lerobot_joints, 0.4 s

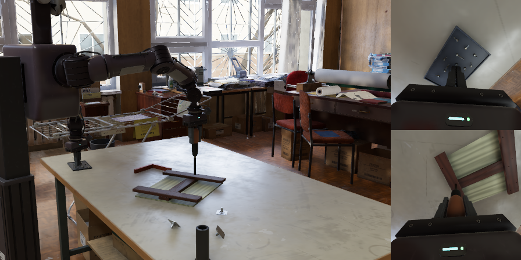R joints 98 19 -126 54 -67 25 38, 628 -221 199, 0 0 -100, -100 0 0, 35. L joints 80 66 -126 95 -45 -8 -139, 376 391 15, 0 0 -100, -97 -24 0, 2. Torso joints 799. Base. Camera -688 -1566 651, 68 70 -21, 71 -70 0
{"right_j1.pos": 98.4, "right_j2.pos": 18.6, "right_j3.pos": -126.1, "right_j4.pos": 54.0, "right_j5.pos": -66.7, "right_j6.pos": 25.5, "right_j7.pos": 38.2, "right_grip.pos": 31, "left_j1.pos": 79.5, "left_j2.pos": 66.3, "left_j3.pos": -126.0, "left_j4.pos": 94.7, "left_j5.pos": -44.9, "left_j6.pos": -7.8, "left_j7.pos": -139.5, "left_grip.pos": 1, "t1.pos": 799.2, "forward.pos": 0.0, "left.pos": 0.0, "turn_left.pos": 0.0}

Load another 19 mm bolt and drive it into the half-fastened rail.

{"right_j1.pos": 97.8, "right_j2.pos": 19.0, "right_j3.pos": -125.9, "right_j4.pos": 54.3, "right_j5.pos": -65.6, "right_j6.pos": 24.8, "right_j7.pos": 38.4, "right_grip.pos": 0, "left_j1.pos": 82.0, "left_j2.pos": 67.6, "left_j3.pos": -124.6, "left_j4.pos": 97.4, "left_j5.pos": -47.8, "left_j6.pos": -6.7, "left_j7.pos": -139.3, "left_grip.pos": 0, "t1.pos": 798.9, "forward.pos": 0.0, "left.pos": 0.0, "turn_left.pos": 0.0}
